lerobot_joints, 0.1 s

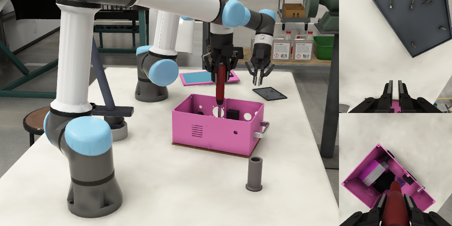R joints 42 10 97 107 90 102, 375 47 225, 0 0 -100, 87 50 0, 37. L joints -28 11 118 108 69 47, 520 418 94, -11 -47 -88, 98 -19 -2, 11. Camera 427 -1422 690, -14 91 -38, 99 15 -2
{"right_j1.pos": 42.2, "right_j2.pos": 10.1, "right_j3.pos": 97.1, "right_j4.pos": 106.8, "right_j5.pos": 90.0, "right_j6.pos": 102.4, "right_grip.pos": 43, "left_j1.pos": -28.3, "left_j2.pos": 10.6, "left_j3.pos": 117.5, "left_j4.pos": 108.0, "left_j5.pos": 68.8, "left_j6.pos": 47.3, "left_grip.pos": 13}

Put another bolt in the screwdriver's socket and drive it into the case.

{"right_j1.pos": 42.2, "right_j2.pos": 10.3, "right_j3.pos": 97.6, "right_j4.pos": 107.6, "right_j5.pos": 90.0, "right_j6.pos": 102.4, "right_grip.pos": 32, "left_j1.pos": -28.0, "left_j2.pos": 11.4, "left_j3.pos": 117.2, "left_j4.pos": 115.9, "left_j5.pos": 75.8, "left_j6.pos": 50.3, "left_grip.pos": 13}
